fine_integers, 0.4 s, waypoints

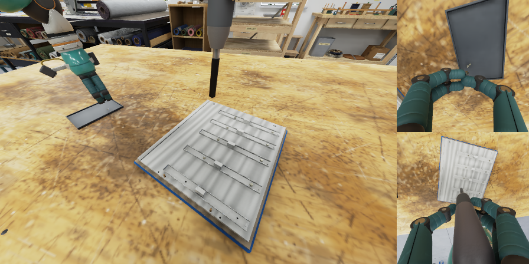R 398 54 291, -1 -5 -100, -9 -99 5, 21, tips 0 -18 143, 12 21 145, -12 18 146. L 474 413 41, -1 -14 -99, 58 80 -12, 0, tips 0 6 128, 12 -4 130, -12 -5 130. Base. Head 15 45. Camera 187 21 276, 68 18 -71, 26 -97 0
39765,5449,29077,30873,-1448,-176,2065,0,-1819,14320,1152,2115,14547,-1151,1796,14558,47437,41307,4131,9486,29463,-2149,0,0,567,12810,1152,-440,12953,-1151,-459,12952,0,0,0,2632,7862

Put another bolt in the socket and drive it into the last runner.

39745,5426,29176,30868,-1448,-163,555,0,458,13139,1151,-283,13544,-1152,376,14055,46240,36520,4897,15085,25295,-4466,0,0,436,12684,1152,-401,12904,-1151,-334,12849,-2,13,0,2607,7854
